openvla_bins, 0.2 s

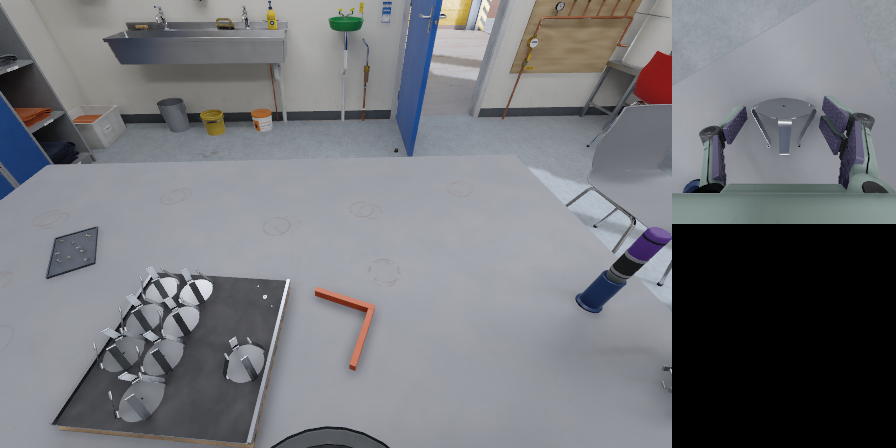R 599 262 474, 31 81 50, -45 59 -67, 92. Base. Camera 551, 0 -74 -67

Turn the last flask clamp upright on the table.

127 129 128 116 144 109 195 128 128 128
